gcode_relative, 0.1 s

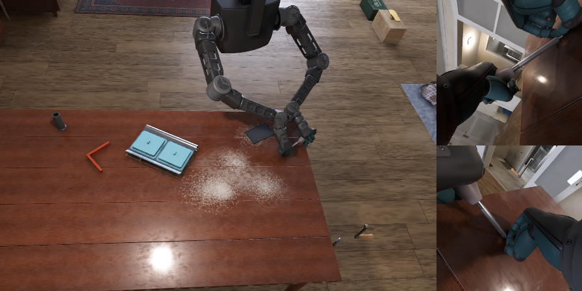R 600 31 -5, 1 0 -100, 100 8 1, 0, tips 17 41 106, 20 50 107, 7 45 63, -10 43 56. L 614 191 25, 53 40 -74, -85 24 -48, 0, tips 36 -62 103, 20 -35 72, 6 -33 71, -9 -30 65. Base. Camera 1377 -787 1419, -53 28 -80, 37 93 8

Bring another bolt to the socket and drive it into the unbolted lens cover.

G4 P0
